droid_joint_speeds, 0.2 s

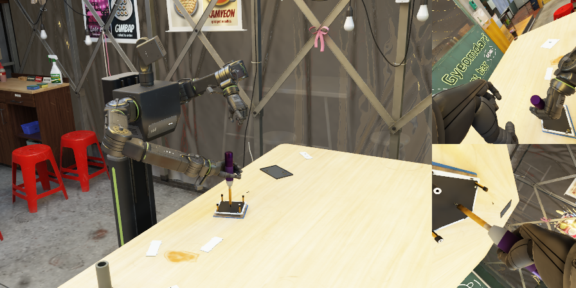R joints 86 50 -112 99 12 12 -20, 584 -92 150, 87 39 -31, -45 88 -15, 0, tips 13 39 102, 18 43 103, 4 38 101, -10 41 103, -23 39 90. L joints 112 18 -93 90 85 -67 46, 550 -46 345, 0 0 -100, -87 50 0, 30, tips 13 -10 91, 13 -69 91, 6 -37 62, -9 -34 55, -18 -33 50. Torso joints 681. Base. Camera 1485 -1502 837, -55 77 -31, 82 57 -5

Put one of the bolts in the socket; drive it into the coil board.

[0.00, 0.00, 0.00, -0.02, 0.00, 0.02, 0.00, 1.00, 0.000, 0.000, 0.000, 0.000, 0.000, 0.000, 0.000, 0.000, 0.000, 0.000, 0.000, 0.000, 0.000, 0.000, 0.000, 0.00, 0.00, 0.00, -0.01, 0.00, 0.00, 0.00, 0.62, 0.000, 0.000, 0.000, 0.000, 0.000, 0.000, 0.000, 0.000, 0.000, 0.000, 0.000, 0.000, 0.000, 0.000, 0.000, 0.000, 0.000, 0.000, 0.00]
